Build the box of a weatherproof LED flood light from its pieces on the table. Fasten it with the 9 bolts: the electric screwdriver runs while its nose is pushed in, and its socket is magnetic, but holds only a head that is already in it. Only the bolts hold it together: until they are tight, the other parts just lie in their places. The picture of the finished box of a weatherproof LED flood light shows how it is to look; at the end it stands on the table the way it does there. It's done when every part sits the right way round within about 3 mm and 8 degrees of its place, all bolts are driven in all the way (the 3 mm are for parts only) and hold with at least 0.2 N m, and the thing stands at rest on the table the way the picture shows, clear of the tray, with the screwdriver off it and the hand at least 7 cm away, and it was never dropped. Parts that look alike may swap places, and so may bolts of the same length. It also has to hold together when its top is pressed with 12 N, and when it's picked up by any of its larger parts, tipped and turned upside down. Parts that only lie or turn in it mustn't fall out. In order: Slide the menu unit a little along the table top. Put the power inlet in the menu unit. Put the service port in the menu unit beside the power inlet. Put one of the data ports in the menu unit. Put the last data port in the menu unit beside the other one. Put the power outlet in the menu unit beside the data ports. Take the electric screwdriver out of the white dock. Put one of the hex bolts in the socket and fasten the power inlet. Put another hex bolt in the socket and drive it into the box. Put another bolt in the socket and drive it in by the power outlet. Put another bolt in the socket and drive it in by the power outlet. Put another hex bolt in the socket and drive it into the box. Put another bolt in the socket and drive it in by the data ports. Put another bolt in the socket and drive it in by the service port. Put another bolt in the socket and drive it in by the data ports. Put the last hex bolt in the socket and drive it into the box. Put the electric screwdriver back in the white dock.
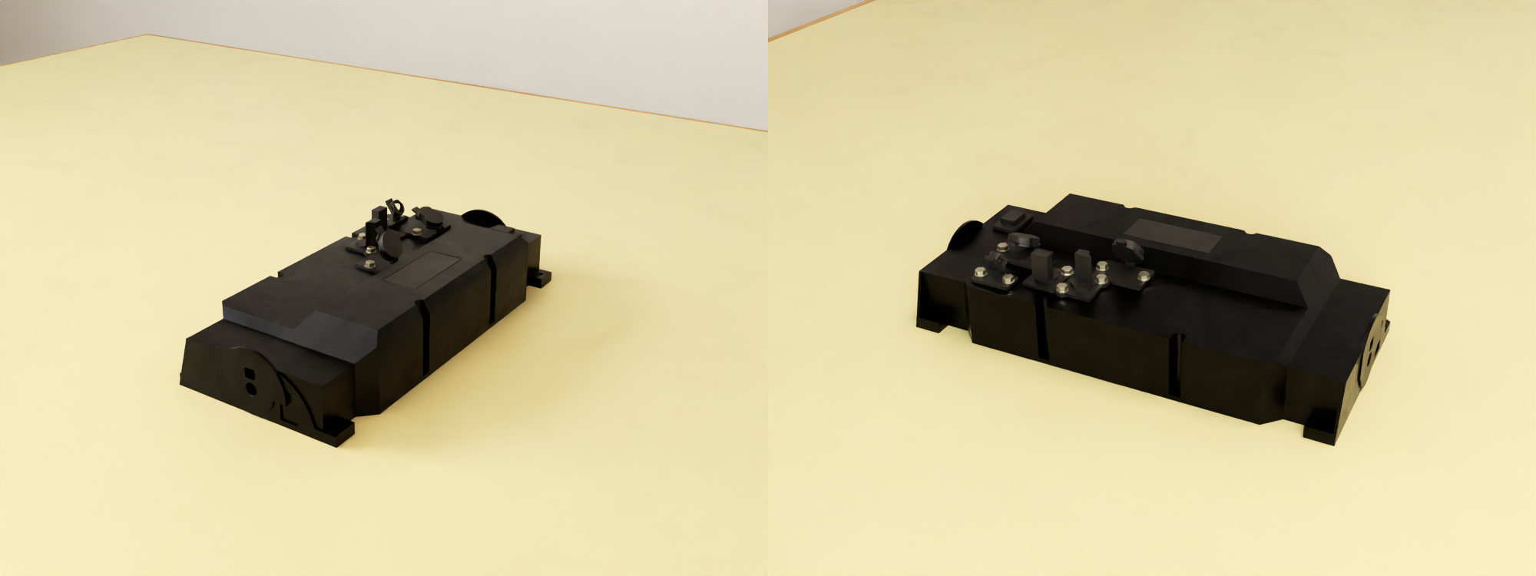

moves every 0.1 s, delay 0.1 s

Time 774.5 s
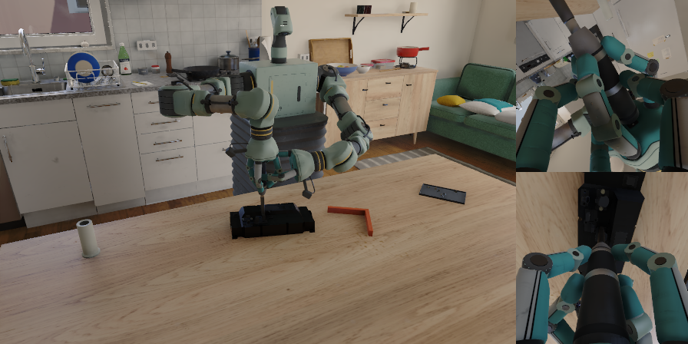C525 R502623495502600504526496596023t500479646i519509646m485508644e438567525 L502614497402514485515503401019t500529646i507490642m493491642e588611570

Rt502522488i473480480
Rt502522488
Rt502522488
R500501502t502522488 L499501501
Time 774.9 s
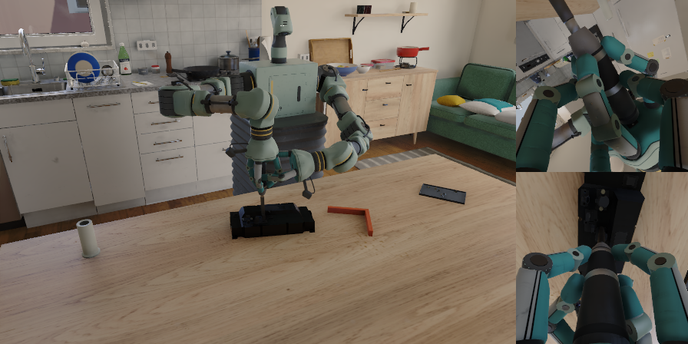C525 R502623495502600504526496596023t500479646i519509646m485508644e438567525 L502615497402514485515503401019t500529645i507490642m493491642e588611570

Rt502522488
Rt502522488
Rt502522488i473480479 L500501501i504520496
Rt502522488
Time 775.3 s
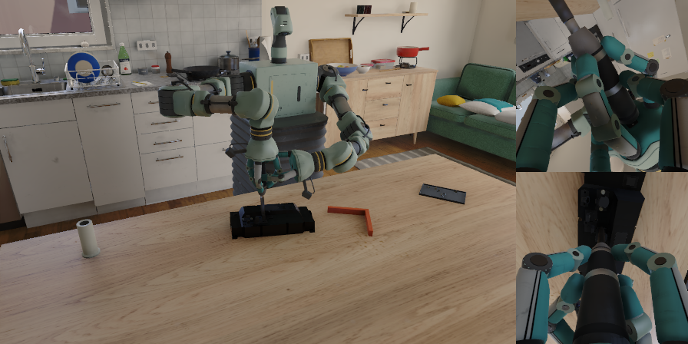C525 R502623495502600504526496596023t500479646i519509646m485508644e438567525 L502615497402514485515503401019t500529645i507490642m493490642e587611570

Rt502522488
R501500502t502522488 L500501502
Rt502522488
Rt502522488i473480480
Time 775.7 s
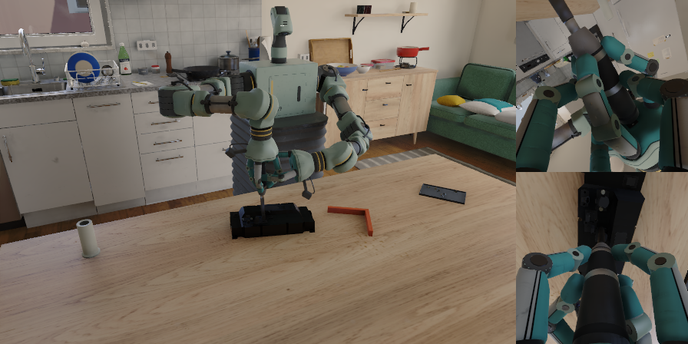C525 R502624495502600504526496596023t500479645i519509646m485508644e438567525 L502615497402514486515503401019t500529645i507490642m493491642e587611570

Rt502522488
R501501502t502522488
Rt502522489i474482482m516488490 Li503521494m503521492
Rt502522489
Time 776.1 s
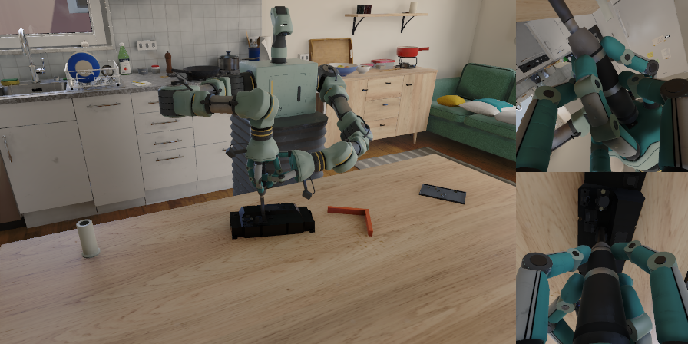C525 R502624495502600504526496597023t500479646i520508646m486508644e438567525 L502615497402514485515503401020t500529645i508490643m492490643e588611570

Rt502522489i473482481 L499501501
R501500501t502522489i472482480 L500501501
Rt502522489
Rt502522488
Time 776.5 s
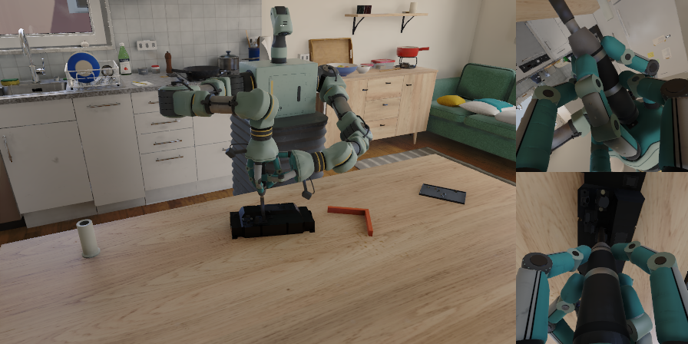C525 R502624495502600504526496596023t500479646i519508646m486508644e438567525 L502615497402514485515503401020t500529645i508490643m492490642e587611570

Rt502523488
Rt502523488 Lt499472487
Rt502522488 Lt499472487
Rt502522488m515488489 Lt499472487m503520492
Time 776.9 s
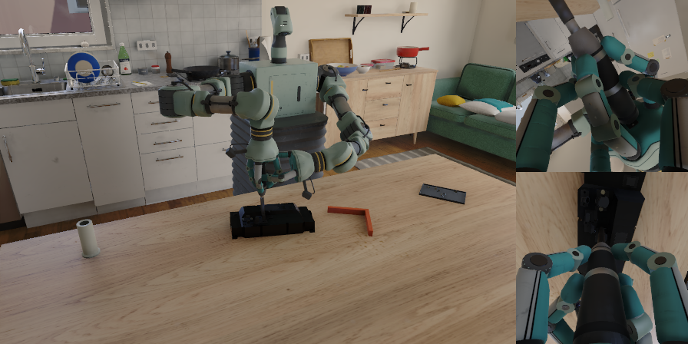C525 R502624495502600504526496596023t500479646i519508646m486508644e438567525 L502615497402514486515503401020t500529645i508490643m492490642e587611570

Rt502522488
Rt502523488
Rt502522488i472482480
Rt502522488
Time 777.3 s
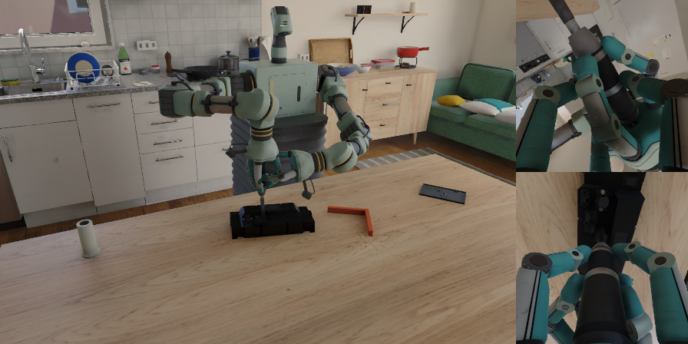C525 R502624495502600504526496596023t500479646i519508646m486508643e438567525 L502615497402514486515503401020t500529645i508490642m492491642e587611570

Rt502522488
Rt502523488
Rt502523488
Rt502522488
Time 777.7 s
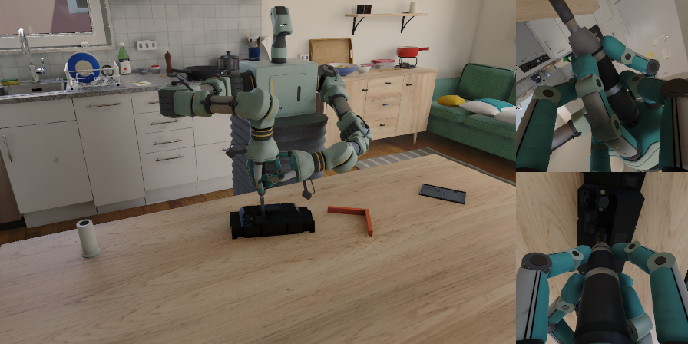C525 R502624495502600504526496596023t500479645i519508646m486508643e438567525 L502615497402514486515503401020t500529645i508490642m492491642e587611570

Rt502522488
Rt502522488
Rt502523488m515488490
Rt502523488i472483480
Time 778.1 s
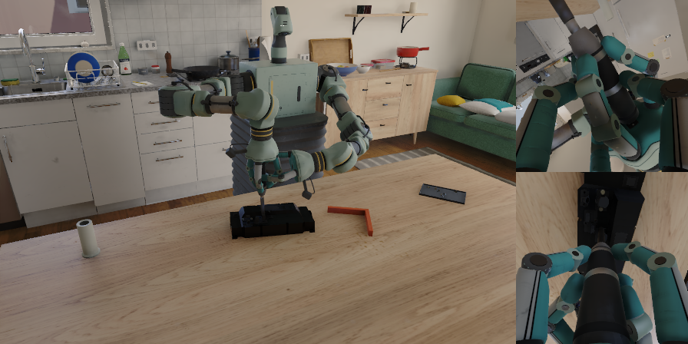C525 R502624495502600504526496597023t500479645i519508646m486508643e438567525 L502615497402514486515503401020t500529645i508490642m492491642e587611570

Rt502522488
Rt502522488m515487489
Rt502523488 Li503520495
Rt502523488i471482480
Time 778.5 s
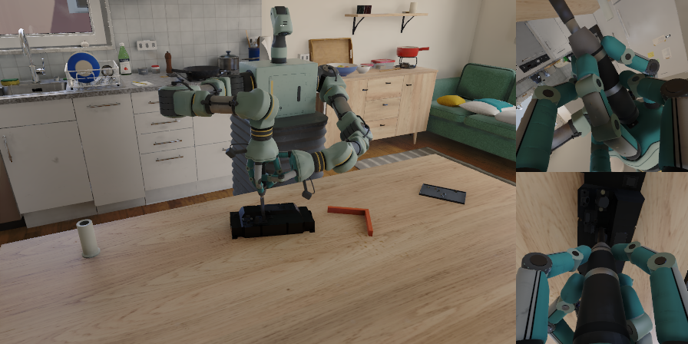C525 R502624495502600504526496597023t500479645i519509646m486507643e438567525 L502615497402514486515503401020t500529645i508490642m492491642e587611570

Rt502522488
Rt502522489
Rt502522489i472483480
Rt502523488
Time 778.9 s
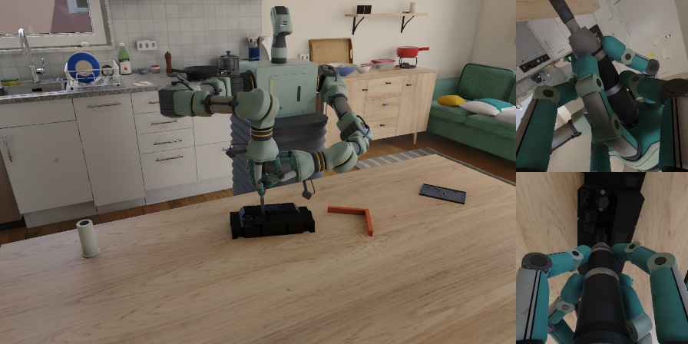C525 R502624495502600504526496597023t500479646i519509646m486507643e438567525 L502615497402514486515503401020t500529645i508490642m492491642e587611570

Rt502523488i471483479
Rt502523488
Rt502522488
Rt502522488i472483480
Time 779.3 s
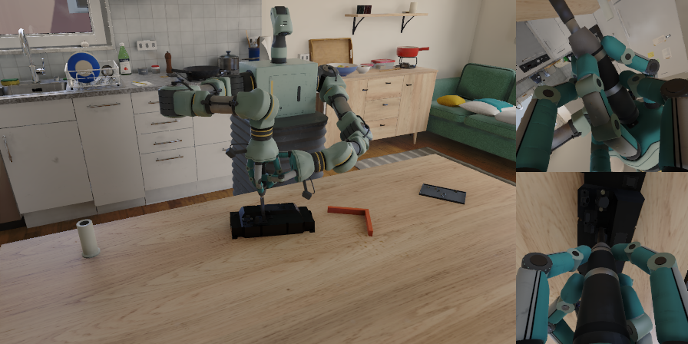C525 R502624495502600504526496597023t500479645i519509646m486507643e438567525 L502615497402514486515503401020t500529645i508490642m492491642e587611570

Rt502523488
Rt502523488i471483480
Rt502523488
Rt502522489
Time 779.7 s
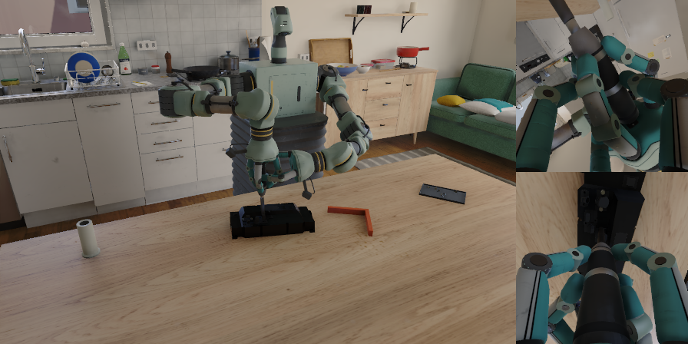C525 R502624495502600504526496597023t500479645i519509646m486507643e438567525 L502615497402514486515503401020t500529645i508490642m492491642e587611570

Rt502522488
Rt502523488
Rt502523488
Rt502523488
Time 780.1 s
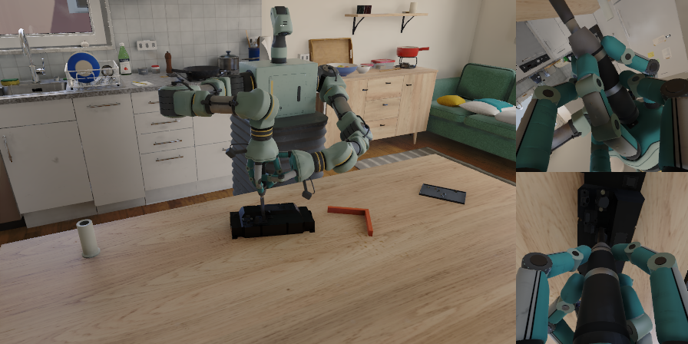C525 R502624495502600504526496597023t500479645i519509646m486507643e438567525 L502615497402514486515503401020t500529645i508490642m493491642e587611570

Rt502522488
Rt502522488
Rt502523488
Rt502523488
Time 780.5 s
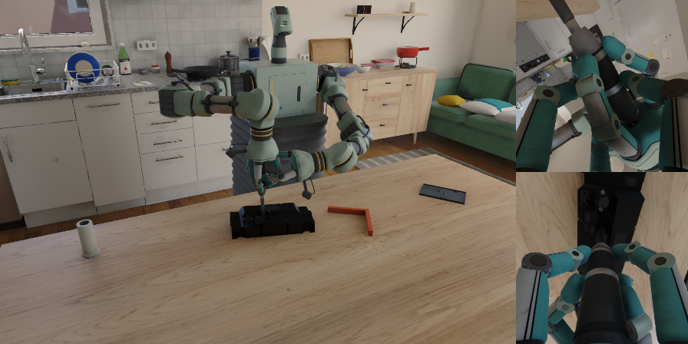C525 R502624495502600504526496597023t500479645i519509646m486507643e438567525 L502615497402514486515503401020t500529645i508490642m493491642e587611570

Rt502523488
Rt502523488 Lt499472486
Rt502523488m515487490 Lt499472486
Rt502523488
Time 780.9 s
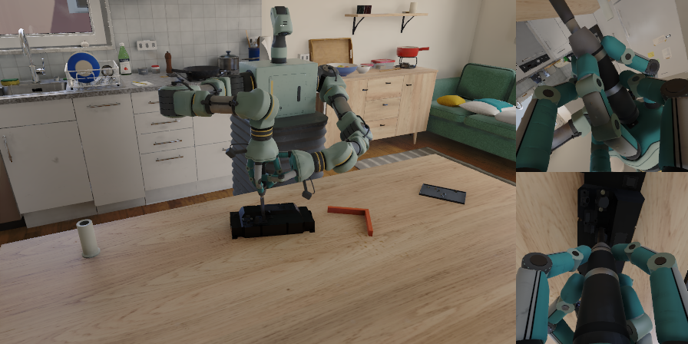C525 R502624495502600504526496597023t500479645i519509646m486507643e438567525 L502615497402514486515503401020t500529645i508490642m493491642e587611570

Rt502523488
Rt502523488
Rt502523488i471483479
Rt502523488
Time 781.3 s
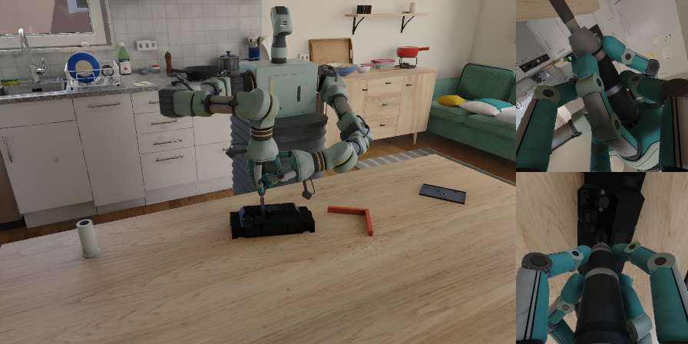C525 R502624495502600504526496597023t500479645i519509646m485507644e438567525 L502615497402514486515503401020t500529645i508490642m493491642e587611570

Rt502523488
Rt502523488
Rt502523488
Rt502523488
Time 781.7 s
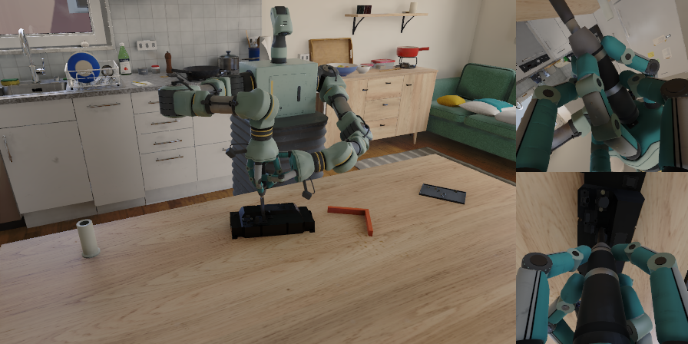C525 R502624495502600504526496597023t500479645i519509646m485507644e438567525 L502615497402514486515503401020t500529645i508490642m493491642e587611570

Rt502523488
Rt502523488
Rt502523488
Rt502523488
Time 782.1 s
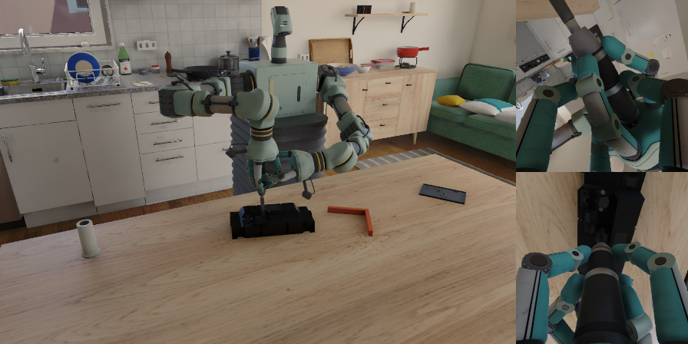C525 R502624495502600504526496597023t500479645i519509646m485507644e438567525 L502615497402514486515503401020t500529645i508490642m493491642e587611570

Rt502523488
R501498502t502523488 L500499501
R502495502t502523488 L500496501
R502494502t502522488 L500494501
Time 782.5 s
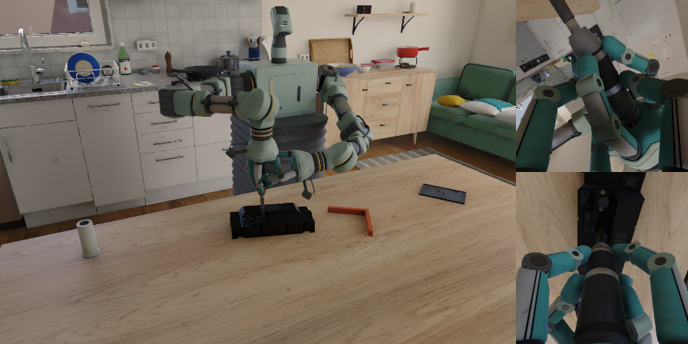C525 R502624495502600504526496597023t500479645i519509646m485507644e438567525 L502615497402514486515503401020t500529645i508490642m493491642e587611570

Rt502522488
Rt502523488 Lt499472487
Rt502523488 L499498502
Rt502523488
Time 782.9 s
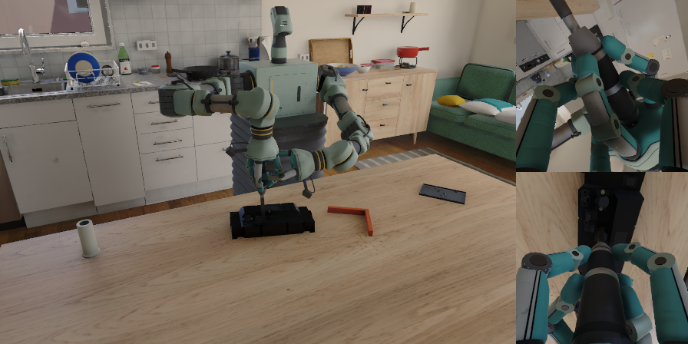C525 R502623495501600504526496597023t500478646i519509646m485507644e438567525 L502614497402515486515503401020t500529645i508490642m493491642e588611570

Rt502523488
Rt502523488
Rt502523488
Rt502523488
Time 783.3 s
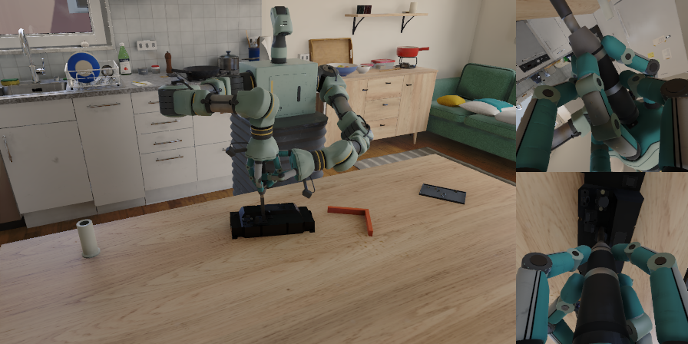C525 R502623495501600504526496597023t500478646i519509646m485507644e438567525 L502614497402515486515503401020t500530645i508490642m493491642e588611570

Rt502523488
Rt502523488
Rt501515493i480488488m510491494
Rt500504499i495497498m503498499
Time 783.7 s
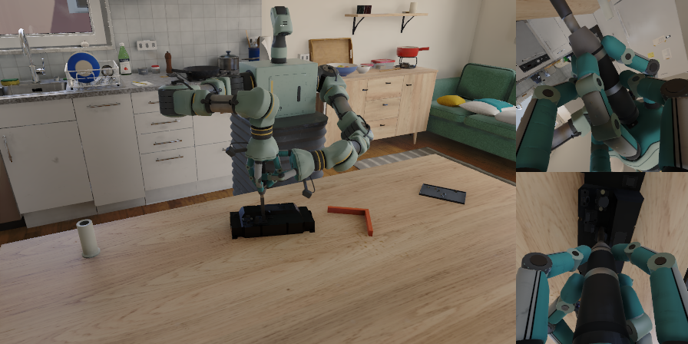C525 R502623495501600504526496597023t500478646i519509646m485507644e438567525 L502614497402515486515503401020t500530645i508490642m493491642e588611570

Rt500499500i501500500m499500500
Rt500498500i502501500m498501500
Rt500497500i502502500m497502500
Rt500497499i502502499m496502500
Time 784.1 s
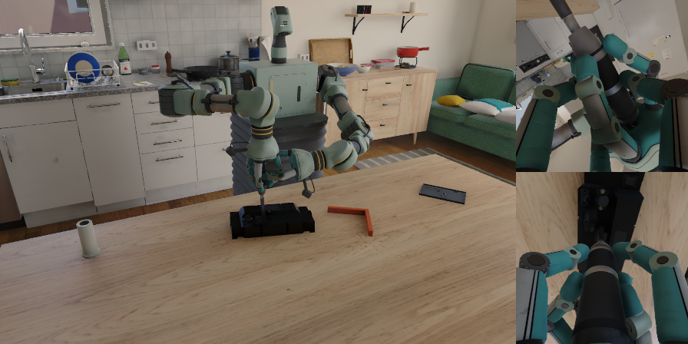C525 R502623495502600504526496597028t500475646i522510646m484508644e438567525 L502614497402515486515503401020t500530645i508491642m493491642e588611570

Ri502502499
Ri501501500
Ri502502500m496503501
Rt500499501i502503501m496504502
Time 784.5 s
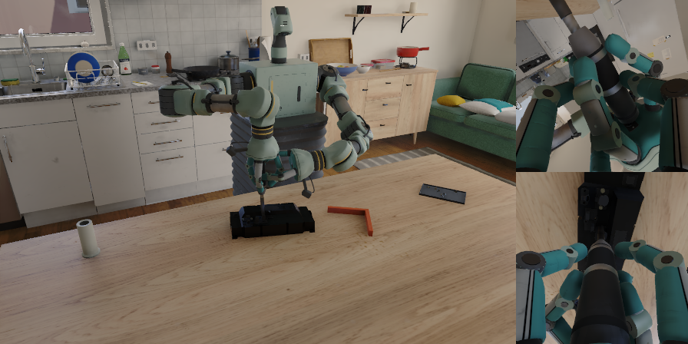C525 R502623495502600504526496597034t500473645i524511646m481510644e438567525 L502614497402515485515503401020t500530645i508491642m493491642e588611570

Rm495504502
R500497501t500499501 Lm502520493
R499497501500500499500
R497496500500500497500
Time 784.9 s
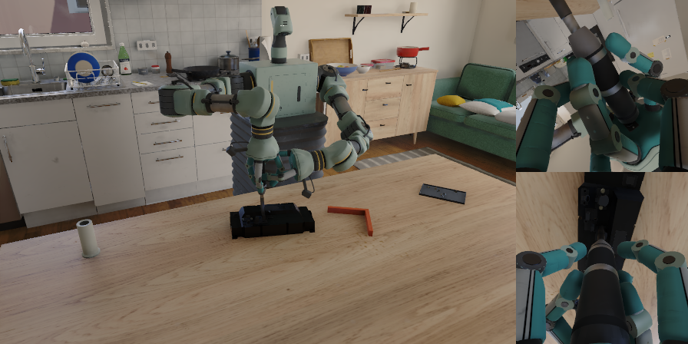C525 R502622495502600504526496597040t500472646i525514646m476514646e438567525 L501614497402515485515503401020t500530645i508491642m493491642e588611570

R496497500500500496500
hold
R499499501500500498500
R500501501
